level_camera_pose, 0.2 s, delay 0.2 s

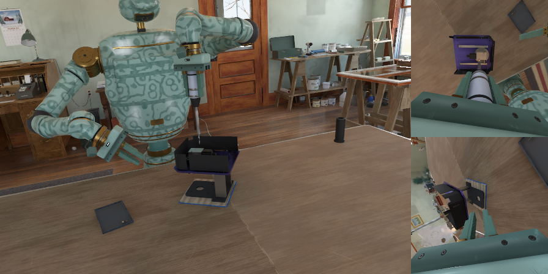R -261 378 888, 76 65 2, -65 76 -1, 17. L -52 182 929, -2 100 -1, -87 -1 49, 36. Base. Camera 537, -3 34 94, 100 9 0
R435594472576565502435576499017 L487545482498600499413499549036 B500500500

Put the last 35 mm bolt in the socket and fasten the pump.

R432600463561579502431554452014 L487545482498600499413499549026
